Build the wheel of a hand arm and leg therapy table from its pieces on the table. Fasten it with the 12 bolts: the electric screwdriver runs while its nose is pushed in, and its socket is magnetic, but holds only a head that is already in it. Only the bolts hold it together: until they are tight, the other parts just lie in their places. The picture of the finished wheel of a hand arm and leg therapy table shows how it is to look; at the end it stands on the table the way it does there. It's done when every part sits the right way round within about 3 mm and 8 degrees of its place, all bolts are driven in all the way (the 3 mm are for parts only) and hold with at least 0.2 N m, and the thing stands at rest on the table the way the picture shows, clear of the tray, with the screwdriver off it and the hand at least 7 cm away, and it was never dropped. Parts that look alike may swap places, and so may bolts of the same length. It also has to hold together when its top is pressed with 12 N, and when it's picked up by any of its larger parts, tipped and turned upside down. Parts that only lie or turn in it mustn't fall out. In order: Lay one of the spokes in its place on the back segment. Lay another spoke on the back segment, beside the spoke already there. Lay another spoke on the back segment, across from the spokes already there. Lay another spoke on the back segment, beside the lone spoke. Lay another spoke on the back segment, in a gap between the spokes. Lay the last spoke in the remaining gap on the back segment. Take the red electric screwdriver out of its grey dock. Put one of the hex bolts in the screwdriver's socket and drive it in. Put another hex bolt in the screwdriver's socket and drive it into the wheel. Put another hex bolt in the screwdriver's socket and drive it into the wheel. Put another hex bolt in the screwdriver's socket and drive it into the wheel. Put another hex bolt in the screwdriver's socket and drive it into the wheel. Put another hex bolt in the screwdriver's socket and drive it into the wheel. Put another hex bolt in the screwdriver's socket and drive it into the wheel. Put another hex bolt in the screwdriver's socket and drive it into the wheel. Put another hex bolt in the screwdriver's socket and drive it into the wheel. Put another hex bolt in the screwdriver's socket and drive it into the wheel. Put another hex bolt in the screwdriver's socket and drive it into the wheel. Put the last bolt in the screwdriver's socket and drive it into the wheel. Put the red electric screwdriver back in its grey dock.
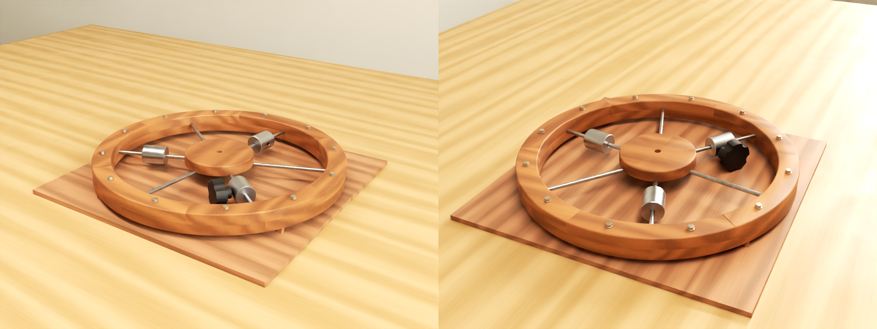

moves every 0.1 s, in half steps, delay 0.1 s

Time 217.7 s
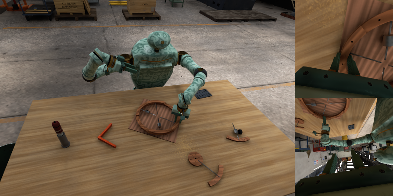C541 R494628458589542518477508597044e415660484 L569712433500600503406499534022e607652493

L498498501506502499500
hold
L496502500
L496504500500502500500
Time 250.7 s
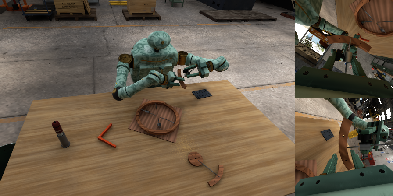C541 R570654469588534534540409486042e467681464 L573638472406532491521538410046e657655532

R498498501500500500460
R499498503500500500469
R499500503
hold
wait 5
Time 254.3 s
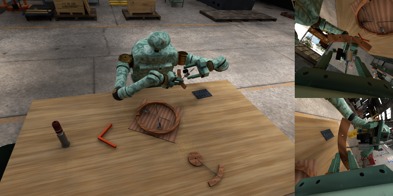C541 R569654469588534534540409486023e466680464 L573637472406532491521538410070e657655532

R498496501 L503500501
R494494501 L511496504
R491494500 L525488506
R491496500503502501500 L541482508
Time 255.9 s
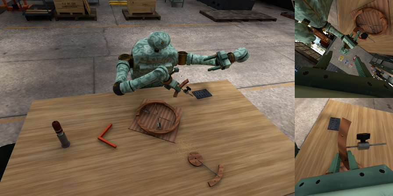C541 R568673470561576521548485414023e471665462 L605625480406532491522538410070e661651543

R499538503523554540500
R497540503520556539500
R498540505517558538500
R499540507515560537500
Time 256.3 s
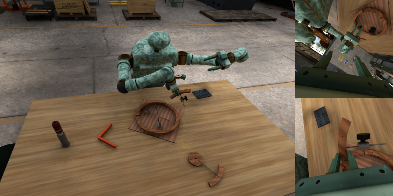C541 R567683470542590513509511401023e478660462 L605626480406532491522538410070e661651543

R499538507511562534500
R500538504507562534500
R499536503502564534500e548490509
R499536503501562530500
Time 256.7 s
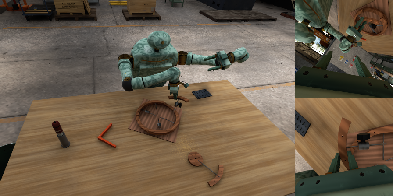C541 R567692471520598506459514410023e488657464 L605626480406532491522538410070e661651543

R496540502499554527500
R496542500498542521500
R493542499498528514500
R493538499499516507500
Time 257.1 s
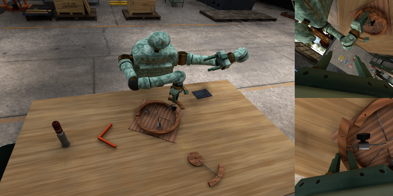C541 R567701471503600501427503431023e494659465 L605625480406532491522538410070e661651543

R495526498
R496516500
hold
hold
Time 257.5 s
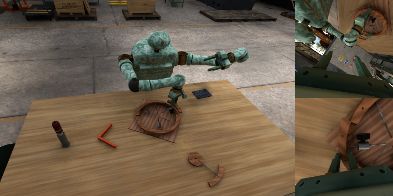C541 R566706471501600501424501435023e494662465 L605625480406532491522538410070e661651543

hold
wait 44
R496498500
R490500498501502502500
R488504497
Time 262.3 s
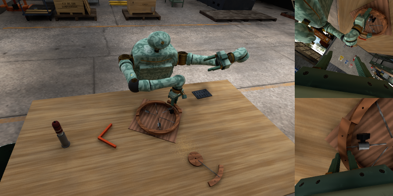C541 R565707471501600501424501435023e493662465 L605626480406532491522538410070e661651543

R488508497
R490510498
R493512499
R495512498
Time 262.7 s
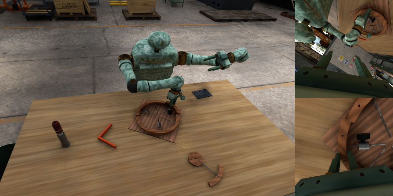C541 R563709470500600501424501435023e491663464 L605626480406532491522538410070e661651543

R495508498
R493506499
R495506498
R497504499
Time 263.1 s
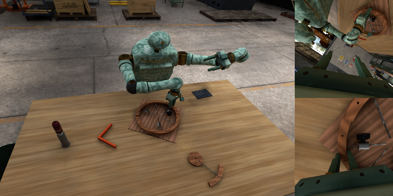C541 R562711469501600501424501435023e490665464 L605625480406532491522538410070e661651543

R498502501
hold
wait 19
R498502501498502501515
R498502501498502501510
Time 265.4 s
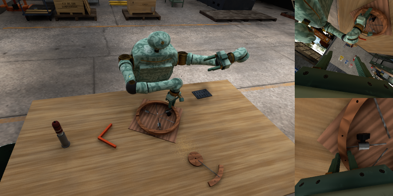C541 R562712469501600501424501435023e490665464 L605625480406532491522538410070e661651543

R501500502500500500500
R501498502
hold
R501504502
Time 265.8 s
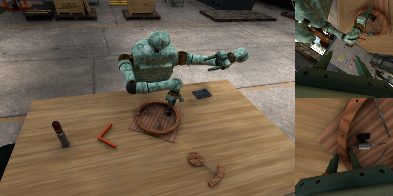C541 R562712469500600501424501435033e490665464 L605625480406532491522538410070e661651543

R501508502
R501508502
R498506501
hold
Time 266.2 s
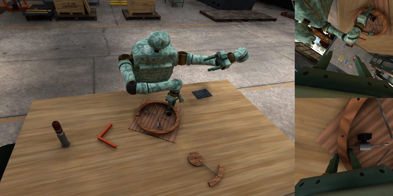C541 R562714469500600501424501436033e490666464 L605625480406532491522538410070e661651543

hold
R501498502500500500485
hold
hold
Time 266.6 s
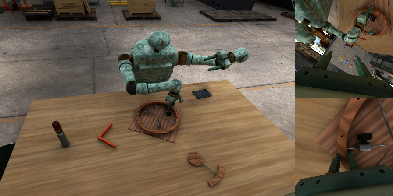C541 R562714469500600501424501435023e490666464 L605625480406532491522538410070e661651543

hold
hold
hold
hold
hold
hold
hold
hold
hold
hold
hold
hold
hold
hold
hold
hold
hold
hold
hold
hold
hold
hold
R500498500
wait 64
R500498500500500500515
hold
hold
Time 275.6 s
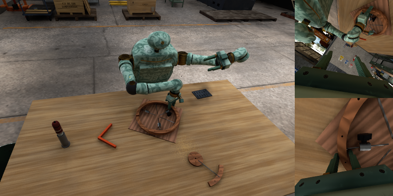C541 R562714469500600501424501435038e490666464 L605625480406532491522538410070e661651543

hold
R499496503
R499488503
R499474503
R498458501
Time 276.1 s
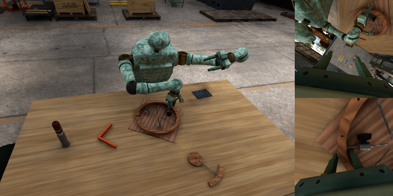C541 R562712469500600501424501435038e490664464 L605626480406532491522538410070e661651543

R500444500
R501434502
R500432504e504462505
R499444503
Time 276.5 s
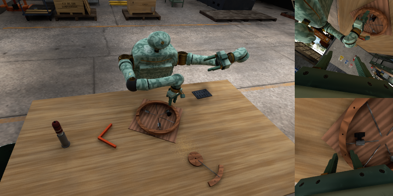C541 R562700469500600501424501435038e491656464 L605625480406532491522538410070e661651543

R498462501
R498482501
hold
hold
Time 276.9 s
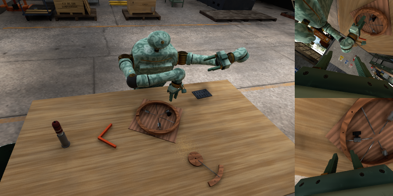C541 R562693469500600501424501435038e491653465 L605626480406532491522538410070e661651543

hold
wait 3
B500501508
B501503524
B501505540
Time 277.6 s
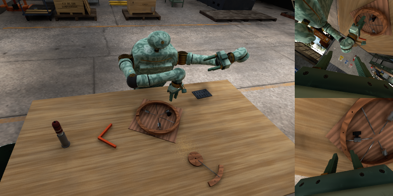C541 R564693470500600501425501434038e495653464 L607625481406532489523538410070e663651548

R503500503498500501500 B501506553
B501507561
B501508565
B502508563
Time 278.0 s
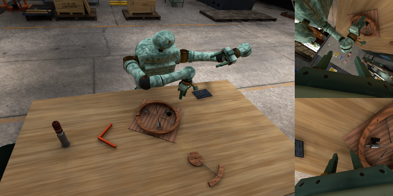C541 R583693478500600501435501424038e514653462 L624625495408532476536538415070e670651567

B502506555
B501505543
R496498500 B500504528
B500502513
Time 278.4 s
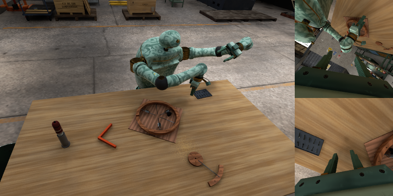C541 R605693491500600501449500414038e541653463 L642625515414532460550538422070e675651594

B501501514
B502503527
B503505542
B503506554
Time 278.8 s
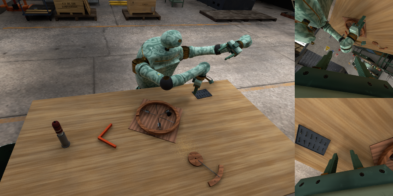C541 R610693495500600501454501411038e547653464 L646625520416532456554538425070e675651601

B504507563
B504507565
B504507562
B503506554
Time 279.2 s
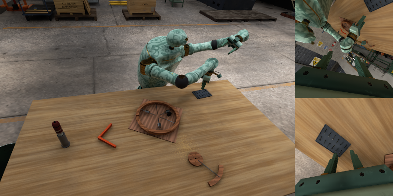C541 R633693515500600501473500404038e579653473 L663626547427532440568538437070e673651635

B503504543
B502503526
hold
hold
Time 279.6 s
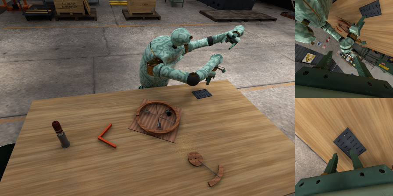C541 R642693527499600500483500401038e590653478 L668625562434532432574538445070e671651647

hold
hold
hold
hold
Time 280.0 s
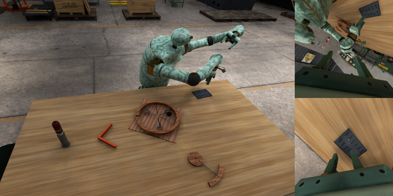C541 R642693527500600501483500401038e591653478 L668626562434532432574538445070e671651647

hold
hold
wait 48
R496500491499500498500
R493500479498502496500
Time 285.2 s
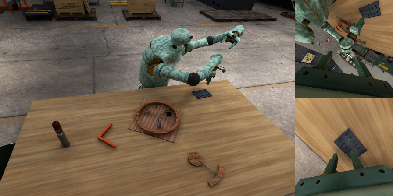C541 R642693527500600500483500401038e591653478 L668625562434532432574538445070e671651647

R486500456496506495500
R479498430492508493500
R473498411491508491500
R470498401491510489500
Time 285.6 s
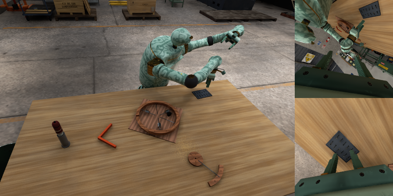C541 R638693512506600496478497402038e582652467 L668625562434532432574538445070e671651647

R472500394491512489500
R470500391489510490503
R473502392489510490500
R473504392491512489491e427514456
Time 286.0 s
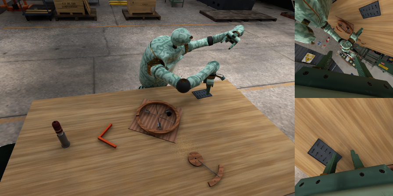C541 R632694489514598488470492405041e566652455 L668625562434532432574538445070e671651647

R474504395490510487500
R475502402490510487500
R476500403490510487497
R474500400492510486494
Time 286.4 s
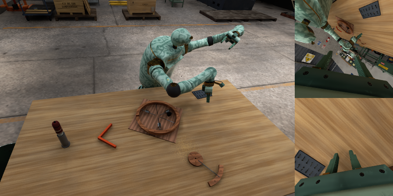C541 R628695469521596481462490408029e554655449 L668625562434532432574538445070e671651647

R474502400492510488500
R471502399490512487500
R471500397492512486500
R469500393492510486500
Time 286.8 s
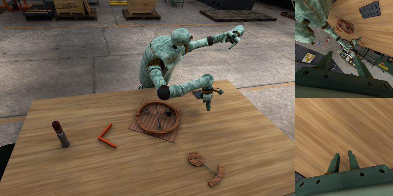C541 R622695447528592473454488412027e539658445 L668626562434532432574538445070e671651647

R472500394492510486500
R473500393491510484500
R474496395491508484500
R471494399493508484500
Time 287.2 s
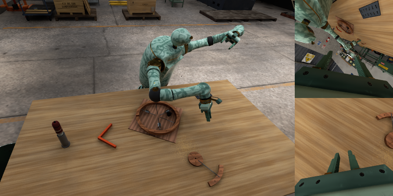C541 R616696423536587466447489416027e527661443 L668626562434532432574538445070e671651647

R470496401493510484500
R467498399493510484500
R469498398493508484500
R471498397493508484500
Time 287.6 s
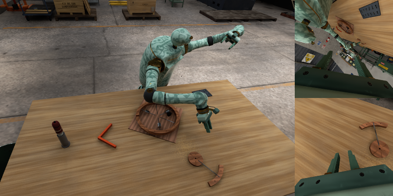C541 R610695401543581459440491420027e519664444 L668625562434532432574538445070e671651647

R474500400493508484500
R474502400493510484500
R473502398494510483500
R473500398494508483500
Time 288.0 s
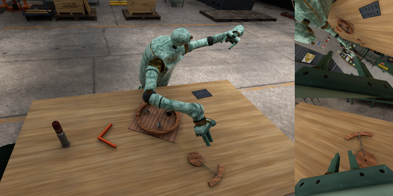C541 R603696375550572452434496425027e518667444 L668625562434532432574538445070e671651647

R475506406493506485500
R480520421494506487500
R488536449496504491500
R495550474497504493500
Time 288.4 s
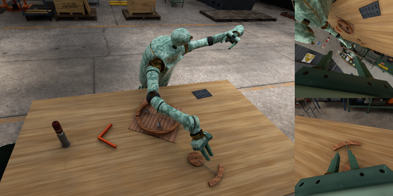C541 R599699359554566448431500428027e523669444 L668625562434532432575538445070e671651647

R500548491
R501536497
R501520502
hold
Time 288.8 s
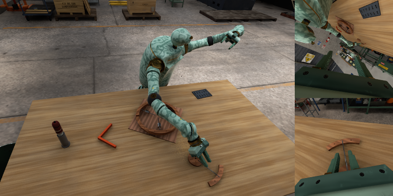C541 R599708357554565447430500429027e525674444 L668625562434532432574538445070e671651647

hold
hold
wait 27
R500502500
R499510498
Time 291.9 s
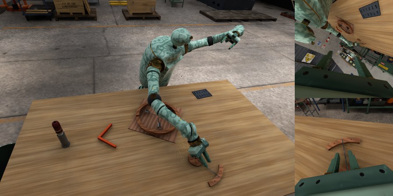C541 R599709357554565446430500429027e525674444 L668625562434532432574538445070e671651647

R499520498500498500500
R498528501
R497528503
R497520503500500500500
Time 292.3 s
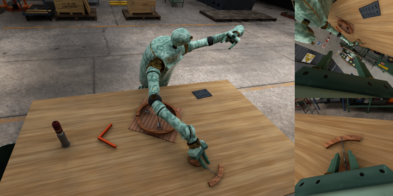C541 R599714357555565447430500428027e526676445 L668626562434532432574538445070e671651647

R498508501
R498502501
hold
R498498501500500500473
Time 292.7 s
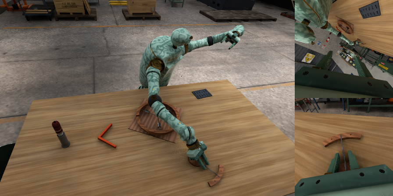C541 R598716357555565447430500428027e526677445 L668625562434532432574538445070e671651647

hold
hold
hold
hold
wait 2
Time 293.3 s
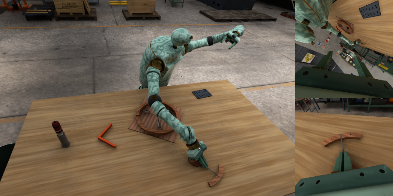C541 R598716357555565447430500428004e526677445 L668625562434532432574538445070e671651647

hold
hold
hold
hold
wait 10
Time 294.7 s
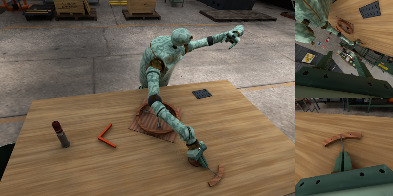C541 R598716357555565447430500428004e526677445 L668625562434532432574538445070e671651647

hold
hold
hold
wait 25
R500496500 L497500499499500498500
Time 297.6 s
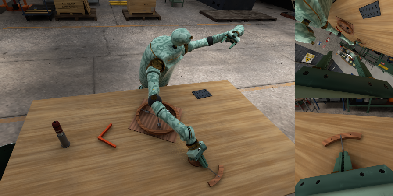C541 R598716357555565447430500428004e526677445 L668625562434532432574538445070e671651647

R500488500 L491502495495502494500
R499476503 L486504489490504487500
R498460505502500499500 L479510479482506480500
R500448513505500498500 L472514471476510471500
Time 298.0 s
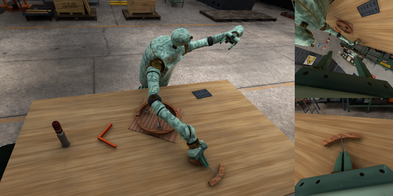C541 R598713357555565447430501428004e526676445 L666626560435533432576530442070e671651647

R506442532515502493500 L468518464472512467500
R510440555524504489500 L467518462470512463492
R513442577533506485500 L464518464470512463500
R513446591538506483500 L462516465470512463481
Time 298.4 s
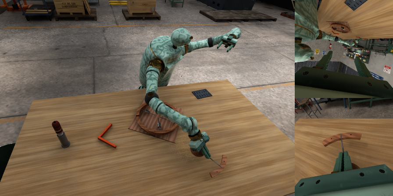C541 R600699368558569456429518432004e519670444 L658631551438535430572492431070e672654644

R514448595542506481500 L463518462470512463500
R515450596546506479500 L462518460469512461472
R516452603547508483500 L461518458469514461500
R516454607548508485500e476482504 L460518456471514460500
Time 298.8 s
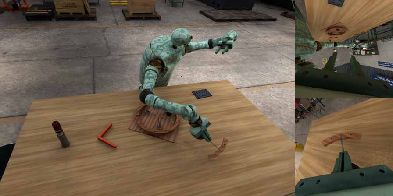C541 R603688389566571475429547447004e511667445 L650635542441537428557457431042e674656640

R518456606547506487500 L459520459471514460500
R517456604548506489500 L461520463472514462500
R517452604549508493500 L463522462474514461500
R519450604549508493500 L464522459473514460500
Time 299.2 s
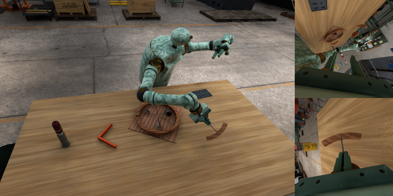C541 R607679411570571496431567472004e508665446 L642640533444539427533429438042e675658634

R519452604550506495500 L461518458473514460500
R519454604549506497500 L461516458473514460500
R519448604548506500500 L463516457473514460500
R516444603549506502500 L465516461475514461500
